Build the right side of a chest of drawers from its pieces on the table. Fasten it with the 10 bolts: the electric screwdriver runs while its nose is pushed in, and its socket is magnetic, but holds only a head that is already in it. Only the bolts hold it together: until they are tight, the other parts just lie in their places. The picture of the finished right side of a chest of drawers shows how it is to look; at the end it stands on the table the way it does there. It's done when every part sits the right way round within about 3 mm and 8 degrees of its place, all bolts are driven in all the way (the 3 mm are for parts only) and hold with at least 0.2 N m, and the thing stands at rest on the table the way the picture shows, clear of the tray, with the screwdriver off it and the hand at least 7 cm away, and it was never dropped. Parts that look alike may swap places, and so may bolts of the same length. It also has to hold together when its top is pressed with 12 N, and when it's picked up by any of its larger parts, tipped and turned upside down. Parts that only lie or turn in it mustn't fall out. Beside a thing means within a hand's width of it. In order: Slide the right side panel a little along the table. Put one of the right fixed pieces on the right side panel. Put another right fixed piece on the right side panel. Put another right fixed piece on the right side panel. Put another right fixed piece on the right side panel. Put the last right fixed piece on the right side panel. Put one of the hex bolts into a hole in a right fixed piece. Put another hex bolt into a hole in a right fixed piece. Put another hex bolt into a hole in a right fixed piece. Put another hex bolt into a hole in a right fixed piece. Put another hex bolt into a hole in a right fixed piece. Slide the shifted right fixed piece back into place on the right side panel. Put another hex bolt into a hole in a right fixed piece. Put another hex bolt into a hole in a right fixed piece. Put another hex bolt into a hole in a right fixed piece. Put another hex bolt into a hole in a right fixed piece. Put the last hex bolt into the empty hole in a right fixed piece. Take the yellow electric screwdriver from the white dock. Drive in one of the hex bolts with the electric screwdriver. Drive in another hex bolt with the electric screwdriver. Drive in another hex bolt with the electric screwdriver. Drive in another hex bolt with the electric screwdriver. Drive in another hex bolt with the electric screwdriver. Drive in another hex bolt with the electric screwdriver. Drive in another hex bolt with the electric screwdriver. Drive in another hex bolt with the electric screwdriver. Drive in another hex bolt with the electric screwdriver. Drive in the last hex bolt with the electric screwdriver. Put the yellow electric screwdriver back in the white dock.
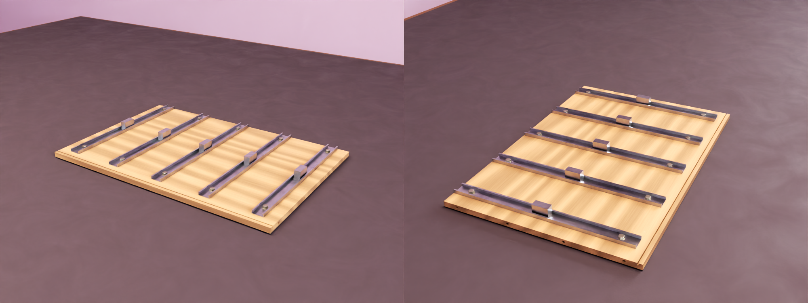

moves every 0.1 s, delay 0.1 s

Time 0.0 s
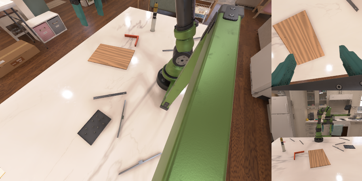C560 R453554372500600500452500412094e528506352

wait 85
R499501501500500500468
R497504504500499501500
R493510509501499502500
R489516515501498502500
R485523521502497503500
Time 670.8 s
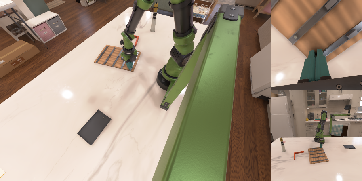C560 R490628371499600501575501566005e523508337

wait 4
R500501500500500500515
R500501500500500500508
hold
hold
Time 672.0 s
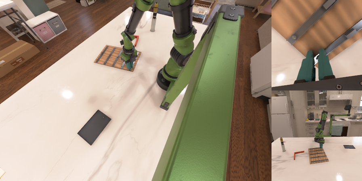C560 R490628371499600501575500566013e522508336

R501496500
R502493498
R505491495
R507492492
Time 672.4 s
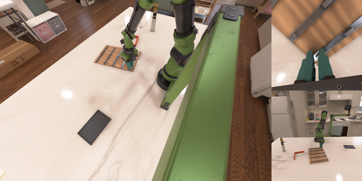C560 R491626370499600501575500566013e524507336

R509494490
R508496492
R505497495
hold
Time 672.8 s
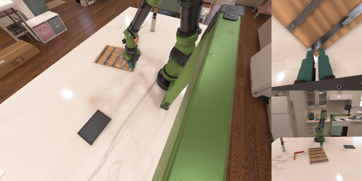C560 R494624367499600501575501566013e531505334

hold
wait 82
R500500500500500500504
R500498499500497500500
R499497499500492500500
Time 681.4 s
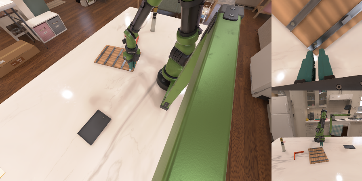C560 R494624367499600501575500566013e531505334

R498496499500484500500e507497509
R497497498500476500500e508496515
R496498498500466500500
R496499498500460500500
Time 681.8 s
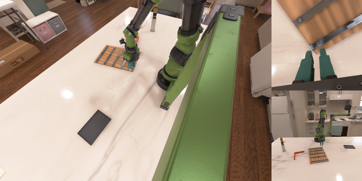C560 R494622366499600500559500581017e534504338

R497499497500457500500
R498499497500456500500
R498500498500456501500
R499500498499456501500
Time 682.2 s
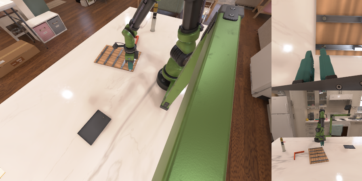C560 R492622365498600500493500600017e535503342

R500500497499457501500
R501499497499457501500
R502499497499456501500
R502499498498456502500
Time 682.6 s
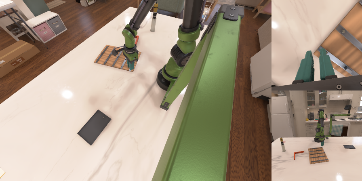C560 R492621364498600497435500576017e536503344

R502499498497456502500
R503499499497456501500
R503500500496457501500
R503500501495457501500
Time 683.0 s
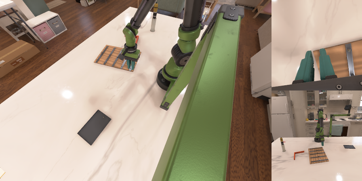C560 R493621363499600492402500521017e536503347

R503499501494457500500
R503499502493458498500
R503499504492459497500
R502500505491460495500
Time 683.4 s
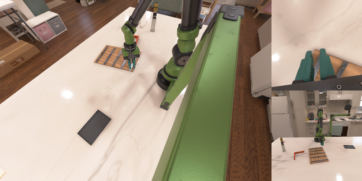C560 R494621364506599485405500467017e534504349

R501500505490461492500
R500499505490464490500
R500499505490468487500
R499499506490471485500
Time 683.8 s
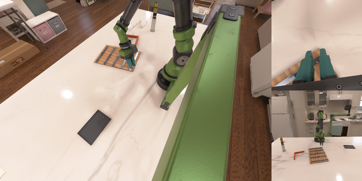C560 R495620366529593480443500418017e521509353

R498500506491476483500
R498501505493482482500
R499503503495487484500
R500505502497492488500
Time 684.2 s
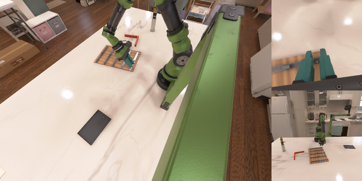C560 R494620368555582483469500405017e510516355

R500506501498496494500
R500505501499498497500
hold
hold
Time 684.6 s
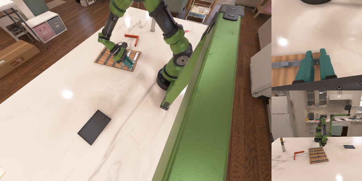C560 R494622369565574485478500403017e504522356

hold
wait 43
R500501500
hold
R500502500
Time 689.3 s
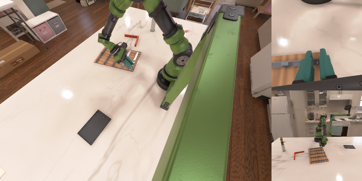C560 R494623369565574485478500403017e503522356

R500503500
R500503500
R500503499
R500504499
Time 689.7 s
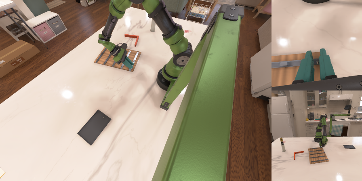C560 R494624369565574485478500403017e503523356

R500505500
R500505500
R501505500
R500504500
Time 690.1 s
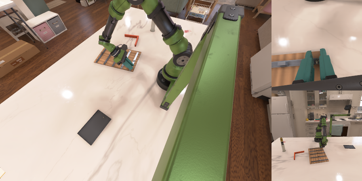C560 R494626369565574485478500403017e502524356

hold
hold
R500500500500500500495
hold
hold
